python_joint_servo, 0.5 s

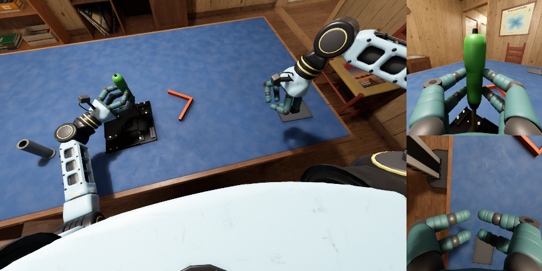R joints 41 88 -43 123 101 -82 28, 365 -304 952, -2 26 -97, 99 11 0, 9, tips 19 -13 109, 19 13 109, -19 13 109, -19 -13 109. L joints 6 10 11 87 98 -62 5, 562 176 920, 63 -78 4, -78 -63 0, 22, tips 19 20 130, 19 -19 130, -19 -19 130, -19 19 131. Torso joints 690. Base. Camera 110 -16 1369, 43 -10 -90, -22 -97 0
right.servo_j([0.719, 1.536, -0.753, 2.153, 1.760, -1.429, 0.481])
right.gripper.move(0.009)
right.move_thumb(0.019, -0.013, 0.109)
right.move_index(0.019, 0.013, 0.109)
right.move_middle(-0.019, 0.013, 0.109)
right.move_ring(-0.019, -0.013, 0.109)
left.servo_j([0.102, 0.167, 0.187, 1.526, 1.711, -1.083, 0.079])
left.gripper.move(0.022)
left.move_thumb(0.019, 0.020, 0.130)
left.move_index(0.019, -0.019, 0.130)
left.move_middle(-0.019, -0.019, 0.130)
left.move_ring(-0.019, 0.019, 0.131)
torso.move(0.690)
base.move(0.000, 0.000, 0.000)

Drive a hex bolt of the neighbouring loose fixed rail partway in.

right.servo_j([0.719, 1.538, -0.753, 2.155, 1.762, -1.428, 0.482])
right.move_thumb(0.019, -0.012, 0.109)
right.move_index(0.019, 0.012, 0.109)
left.servo_j([0.101, 0.180, 0.181, 1.576, 1.690, -1.073, 0.143])
left.gripper.move(0.007)
left.move_thumb(0.018, -0.008, 0.117)
left.move_index(0.018, 0.021, 0.104)
left.move_middle(-0.020, 0.022, 0.105)
left.move_ring(-0.020, -0.022, 0.103)
